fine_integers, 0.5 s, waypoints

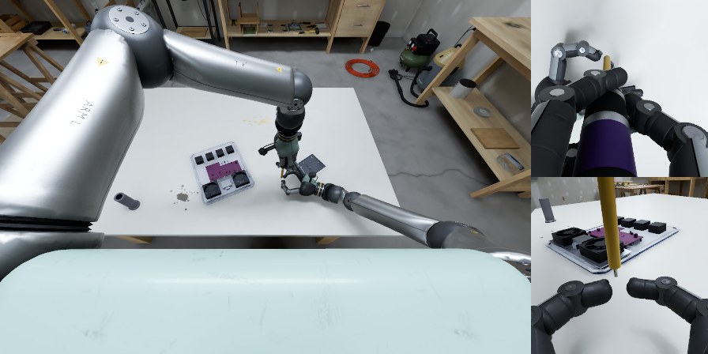R 501 -76 70, 34 94 -3, 94 -34 0, 11, tips 0 -15 128, 23 102 129, 0 13 131, -23 102 130. L 511 -68 198, 8 -1 -100, 92 40 7, 24, tips 0 11 144, 23 -3 147, 0 -31 146, -23 9 140. Base. Head 0 60. Camera 122 -3 749, 50 0 -87, 0 -100 0
50072,-7578,7010,-14914,-10401,-14395,1054,0,-1499,12841,2303,10222,12927,0,1325,13097,-2303,10194,12961,51059,-6839,19781,16912,25682,558,2421,0,1059,14410,2303,-290,14682,0,-3133,14600,-2303,901,14014,0,0,0,-15,10488

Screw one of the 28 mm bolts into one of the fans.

48706,-11125,8176,-17478,-13094,-12091,870,0,-1396,12936,2303,10294,12939,0,1225,13097,-2303,10249,12905,53845,1918,18622,19772,23483,381,920,0,-838,13412,2303,-222,14638,0,-326,13597,-2303,1101,13814,1,-13,-3,-15,10488
